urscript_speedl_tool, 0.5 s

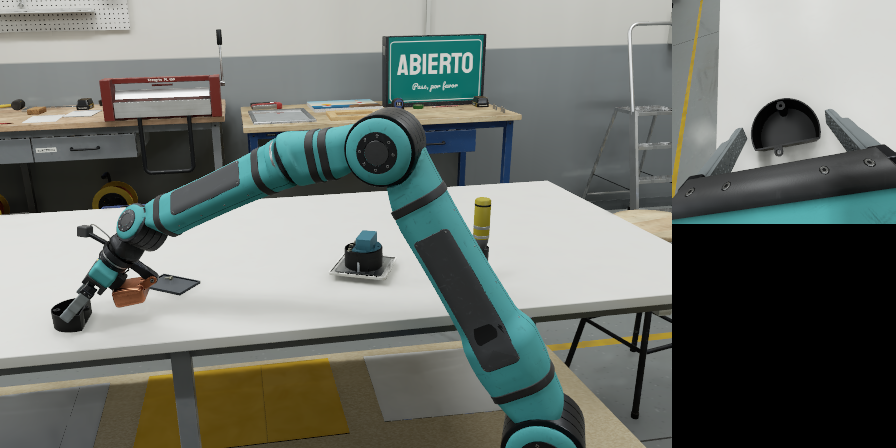R -561 562 1197, -70 71 -7, -11 -1 99, 110. Camera 607, -1 32 95, 100 2 0

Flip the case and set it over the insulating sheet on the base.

speedl(in_tool([-0.025, -0.001, 0.025, 0.00, 0.00, 0.00]), a=5)
rq_move(1)
